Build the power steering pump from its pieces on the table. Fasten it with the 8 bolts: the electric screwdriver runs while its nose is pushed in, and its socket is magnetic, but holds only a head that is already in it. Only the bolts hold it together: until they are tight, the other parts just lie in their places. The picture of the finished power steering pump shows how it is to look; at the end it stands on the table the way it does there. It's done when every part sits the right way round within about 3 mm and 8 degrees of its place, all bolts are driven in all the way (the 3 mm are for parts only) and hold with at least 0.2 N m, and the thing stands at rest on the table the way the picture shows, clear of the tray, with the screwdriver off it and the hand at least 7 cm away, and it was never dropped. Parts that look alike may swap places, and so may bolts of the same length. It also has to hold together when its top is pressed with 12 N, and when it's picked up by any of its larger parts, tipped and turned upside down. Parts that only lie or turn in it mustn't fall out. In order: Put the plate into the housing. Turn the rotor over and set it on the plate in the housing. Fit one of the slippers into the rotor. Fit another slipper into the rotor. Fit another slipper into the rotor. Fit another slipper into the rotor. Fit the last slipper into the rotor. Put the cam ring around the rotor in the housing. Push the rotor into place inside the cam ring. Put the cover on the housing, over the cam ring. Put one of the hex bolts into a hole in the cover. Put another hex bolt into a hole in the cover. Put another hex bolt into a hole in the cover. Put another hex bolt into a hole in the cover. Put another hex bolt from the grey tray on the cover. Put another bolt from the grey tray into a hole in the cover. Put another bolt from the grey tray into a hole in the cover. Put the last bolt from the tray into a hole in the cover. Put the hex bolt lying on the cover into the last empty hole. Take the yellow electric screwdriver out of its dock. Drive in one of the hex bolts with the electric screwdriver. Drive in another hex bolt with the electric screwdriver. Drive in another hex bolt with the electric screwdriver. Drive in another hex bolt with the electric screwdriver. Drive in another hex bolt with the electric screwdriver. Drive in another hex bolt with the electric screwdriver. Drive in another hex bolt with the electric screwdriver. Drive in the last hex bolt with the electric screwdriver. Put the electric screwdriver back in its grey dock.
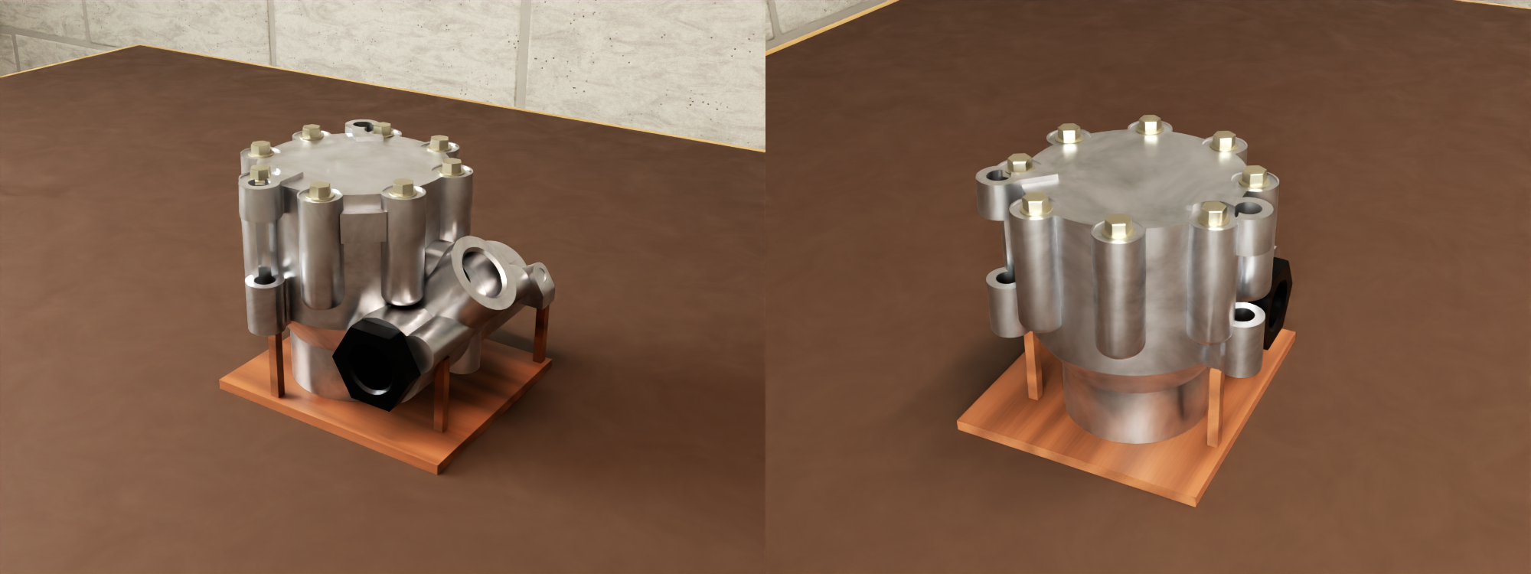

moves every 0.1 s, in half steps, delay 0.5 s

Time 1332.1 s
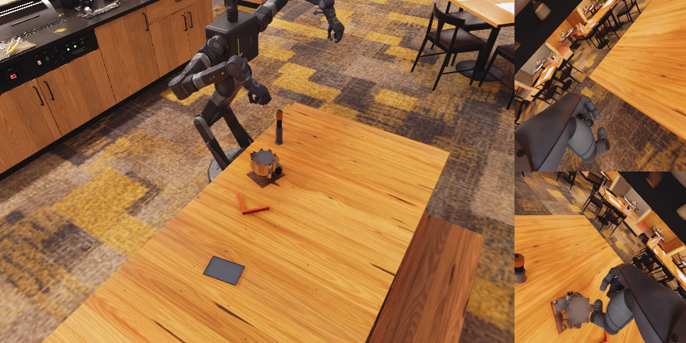C542 R498743637500600500597500477009t518530607i518564608m507544574r490540566l479539560e406728655 L607743803500600501441500580007t518469606i518437608m506456574r490460566l479461560e546694884

hold
hold
hold
hold
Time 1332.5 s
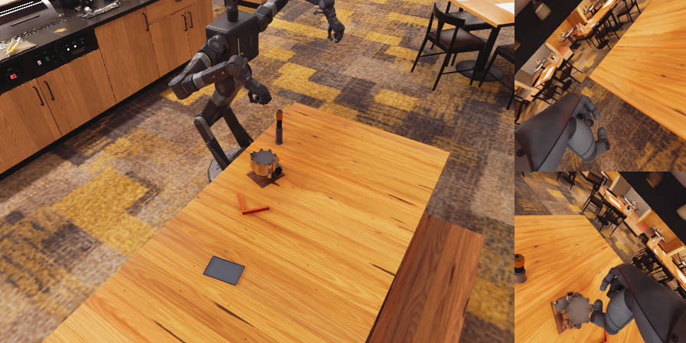C542 R498743637500600500597500477009t518530607i518564608m507544574r490540566l479539560e406728655 L607743803500600501441500580007t518469606i518437608m506456574r490460566l479461560e546694884

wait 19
Rt500499503i499503505m499500503
Rt500489512i498514514m499501517r500499510l501498503
Rt501476517i500529517m498519539r499505533l501497521
Rt500465512i502532510m498552545r498537552l498519544
Rt498471504i505524501m499554530r496563542l492554541
Rm500540509r499552519l491560519
Rt498493499i502505499m500518500r501531501l496539499
Rr501513498l500517495
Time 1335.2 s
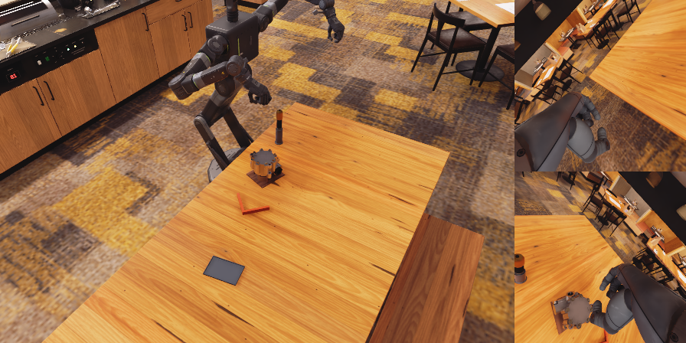C542 R498743637500600500597500477021t518523615i516574619m506543587r490538573l479538562e406728655 L607743803500600501441500580007t518469606i518437608m506456574r490460566l479461560e546694884

hold
Rm500501500l500505498
Rl500503498
hold
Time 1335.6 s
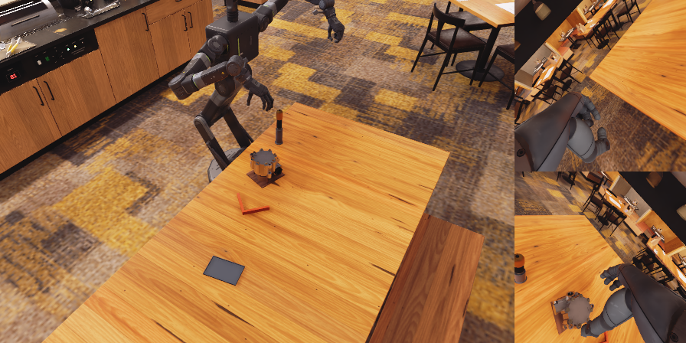C542 R498743637500600500597500477096t516490624i521604624m504601626r487598623l472592608e406728655 L607743803500600501441500580007t518469606i518437608m506456574r490460566l479461560e546694884

hold
hold
hold
hold
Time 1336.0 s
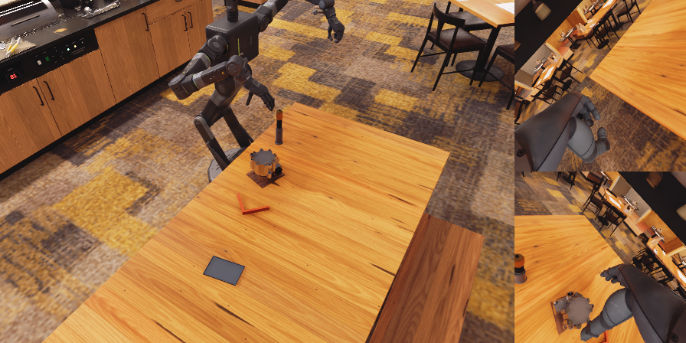C542 R498743637500600500597500477096t515488623i521606624m504606625r488607621l472602603e406728655 L607743803500600501441500580007t518469606i518437608m506456574r490460566l479461560e546694884

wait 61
R500500500
R504510506508500496500
R505524514518502493500
R509538524529502489500
R513546531533502487500
R514552535537502486500
R516554535539502486500
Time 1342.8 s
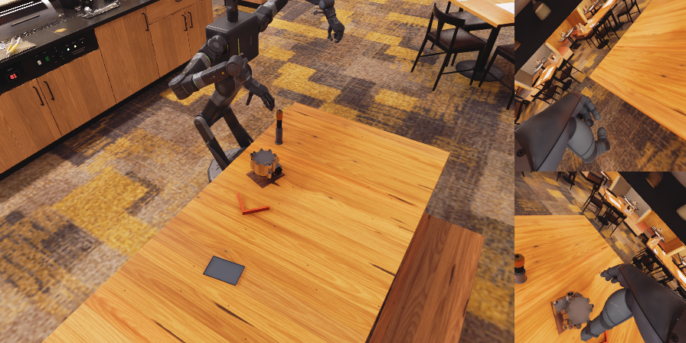C542 R499743637501600501597500477096t515488623i521606624m504606625r488607621l473601604e406728655 L607743803500600501441500580007t518469606i518437608m506456574r490460566l479461560e546694884

R516556535541502486500
R516556535539502486500
R514556535539504484500
R514556537539504484500
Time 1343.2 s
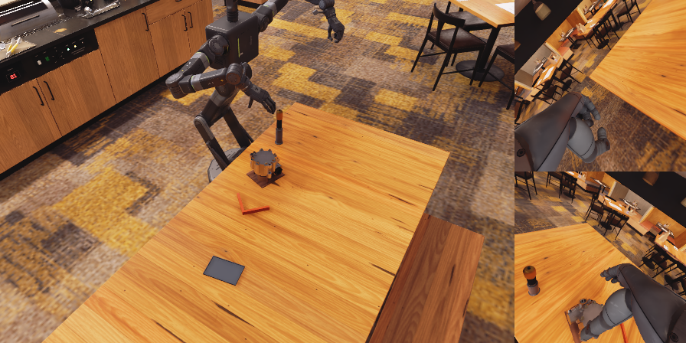C542 R501752644509597522597497476096t515488623i521606624m504606625r488607621l473601604e401727657 L607743803500600501441500580007t518469606i518437608m506456574r490460566l479461560e546694884

R514556535539502486500
R516556537541502486500
R518558535541502484500
R518558537539502484500
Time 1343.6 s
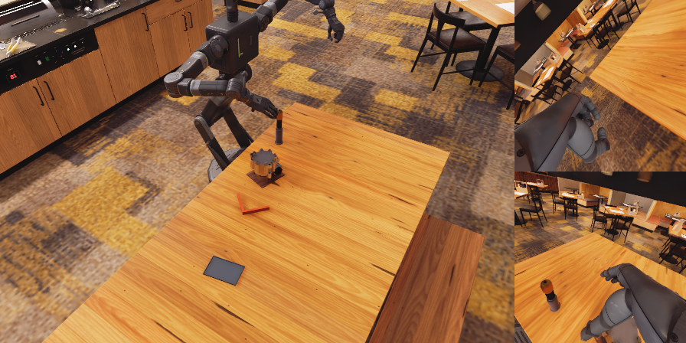C542 R505762652518586547596494473096t515488623i521606624m504606625r488607621l473601604e399728658 L607743803500600501441500580007t518469606i518437608m506456574r490460566l479461560e546694884

R518558537539502486500
R518558537539502486500
R516558537539502486500e517582527
R516558539539502486500
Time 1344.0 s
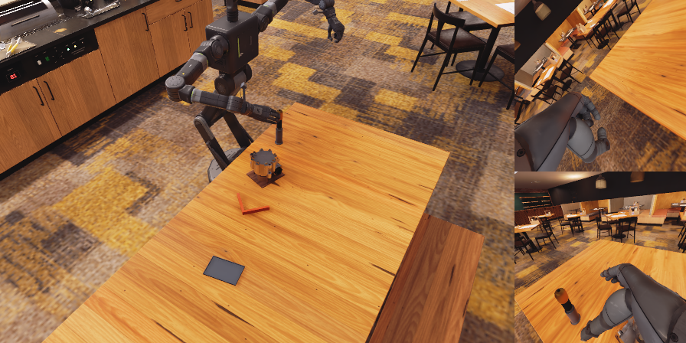C542 R508773659527568568595492470096t515488623i521606624m504606625r488607621l473601604e399736659 L607743803500600501441500580007t518469606i518437608m506456574r490460566l479461560e546694884

R516558539539502486500e522594547
R516558541539502486500e529610565
R518560541539504486500
R518560541539504486500e541598576
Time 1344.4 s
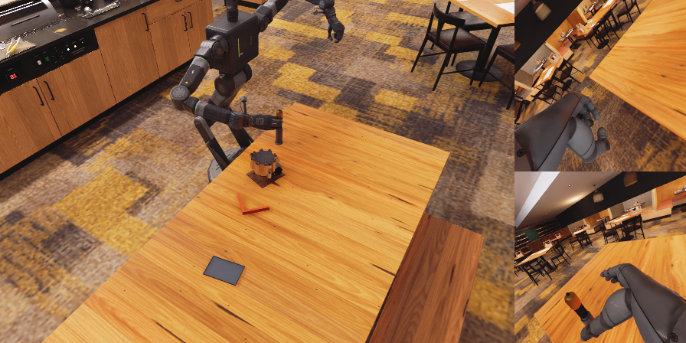C542 R512784667534545582594491466096t515488623i521606624m504606625r488607621l473601604e402752663 L607743803500600501441500580007t518469606i518437608m506456574r490460566l479461560e546694884

R518556539537502486500e545584574
R516548535533502487500
R516532535522500491500
R516518535512500495500
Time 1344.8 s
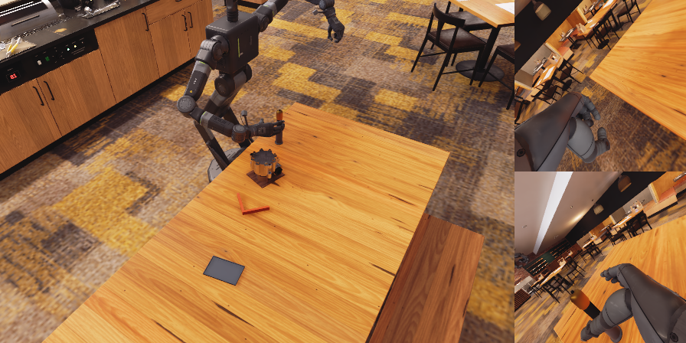C542 R515794675539519590592492462096t515488623i521606624m504606625r488607621l473601604e408772674 L607743803500600501441500580007t518469606i518437608m506456574r490460566l479461560e546694884

R511506525504500498500
R506502510
hold
hold
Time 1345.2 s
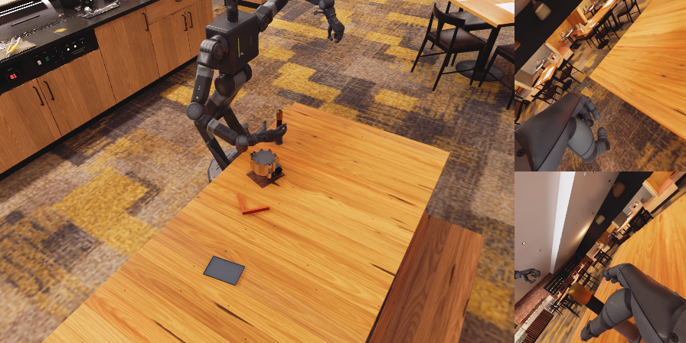C542 R519803682541495591591492459096t515488623i521606624m504606625r488607621l473601604e415785687 L607743803500600501441500580007t518469606i518437608m506456574r490460566l479461560e546694884

hold
hold
hold
hold
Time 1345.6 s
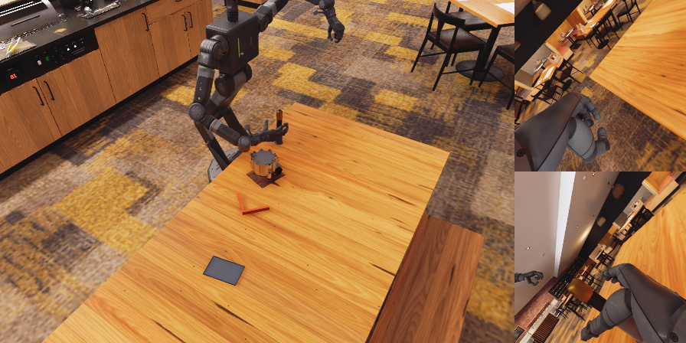C542 R520804686541493591591492459096t515488623i521606624m504606625r488607621l473601604e416787689 L607743803500600501441500580007t518469606i518437608m506456574r490460566l479461560e546694884

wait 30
R502500506
R509498522
R516498539
R522494551
R525494555
R525494555
R524494553
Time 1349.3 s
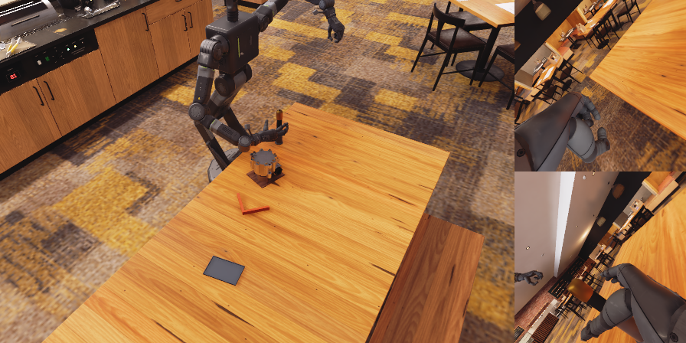C542 R521804687541493591591493459096t515488623i521606624m504606625r488607621l473601604e416787689 L607743803500600501441500580007t518469606i518437608m506456574r490460566l479461560e546694884

R520494545
R518496535
R515498525
R511498517
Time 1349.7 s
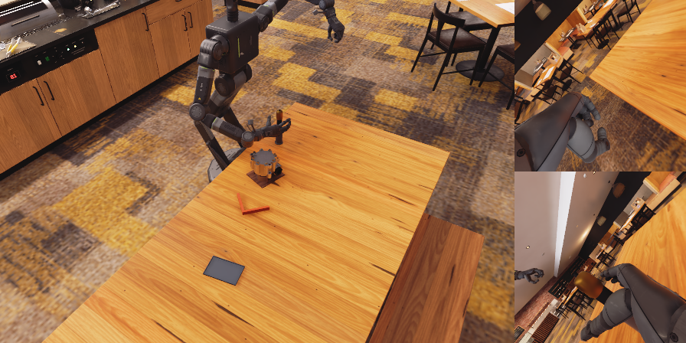C542 R526803698541493591591493459096t515488623i521606624m504606625r488607621l473601604e416789693 L607743803500600501441500580007t518469606i518437608m506456574r490460566l479461560e546694884

R506498508
R502498502
hold
R500498500502500500500
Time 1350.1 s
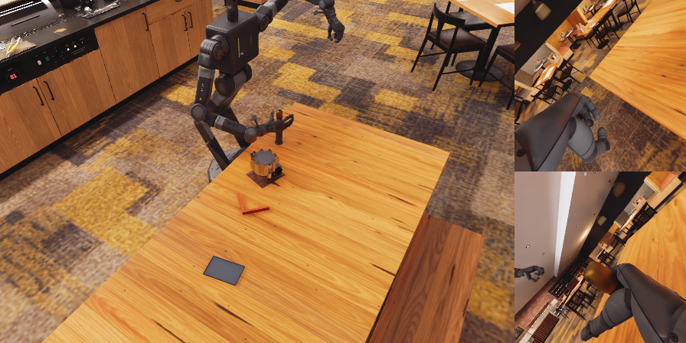C542 R529802706540493591591493459096t515488623i521606624m504606625r488607621l473601604e417791697 L607743803500600501441500580007t518469606i518437608m506456574r490460566l479461560e546694884

hold
Ri500499500
Rt503509502i500480503m500492500r500498501
Rt510529504i500447491m501463493r500480501l499497502
Rt514555494i499437462m501438465r501439481l503462503
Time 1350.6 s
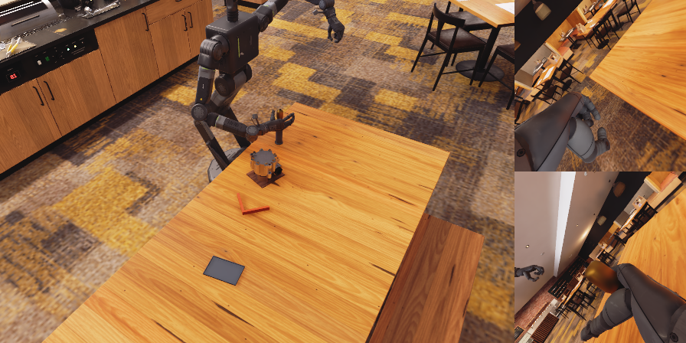C542 R530802706541493591591493459096t515488623i521606624m504606625r488607621l473601604e418791697 L607743803500600501441500580007t518469606i518437608m506456574r490460566l479461560e546694884

Rt512558483i499463438m501448444r502434449l506437481
Rt509543479i500492455m500476454r503461442l506446452
Rt504519487m500498477r501492460l502477453
Rt502508493i500503493m500500490l500501469
Rt501506494i500503493m500501491r500503490l500504486
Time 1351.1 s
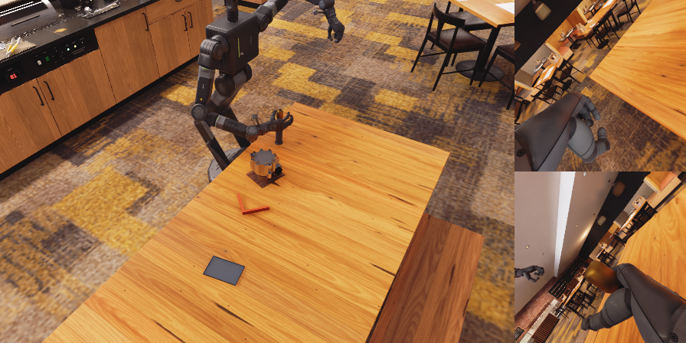C542 R530802706541493591591493459023t525519626i521550612m505564614r486576621l473588609e418791697 L607743803500600501441500580007t518469606i518437608m506456574r490460566l479461560e546694884

Ri500504492m500502491l500507485
Rt501501498i500505492m501503491r500505490l500508485
Rt500505496i500505491l500509486
Rt500504498i500506491m500504490r500506490l500509485
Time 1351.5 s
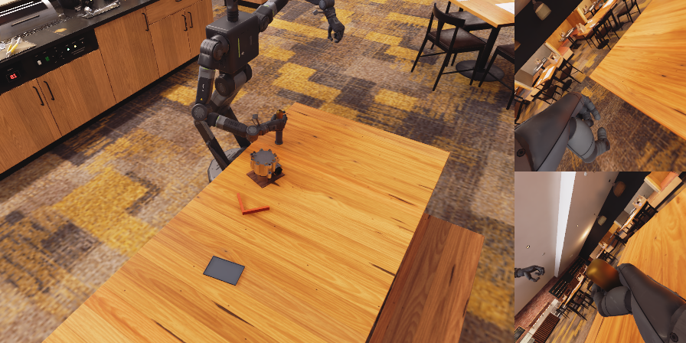C542 R530802707540492591591493459000t534558608i520538571m505539572r490534567l478534565e418791697 L607743803500600501441500580007t518469606i518437608m506456574r490460566l479461560e546694884

Rt500504498i500507491r500507489l500509485
Rt500505498i500507490m500505489
Rt500505497i500508490r500508488
Rt500506496m500506488
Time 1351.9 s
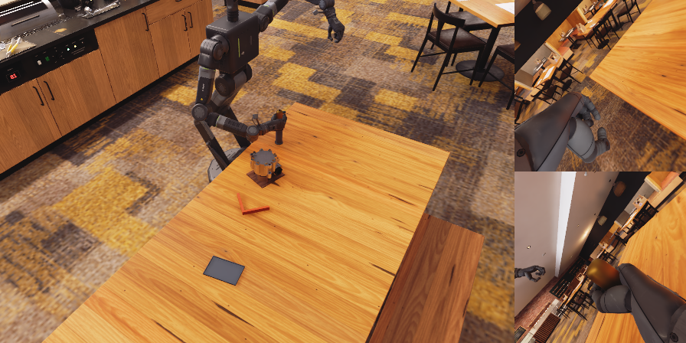C542 R530802707540492591591493459000t535561604i520537569m506538570r490534565l478534563e418792697 L607743803500600501441500580007t518469606i518437608m506456574r490460566l479461560e546694884

Rt499507496r499509488l500509485
Rm500507487r499509487l500508484
Rt499507496
Ri501508490m500507487
Rt499507495l500509484
Rm500507487
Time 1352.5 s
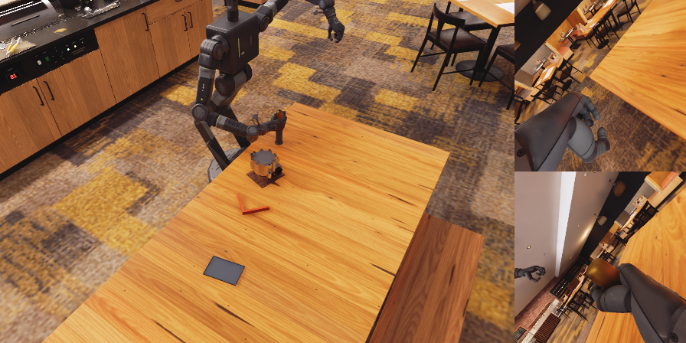C542 R530802707540492591591493459000t535563603i520537569m505538569r491534565l479533563e418792697 L607743803500600501441500580007t518469606i518437608m506456574r490460566l479461560e546694884

Rt499507495m500507486
Rt499507495l500509483
Rt499508495r499509487
hold
Rt499508495i500508490l500509483
hold
Rt499508494
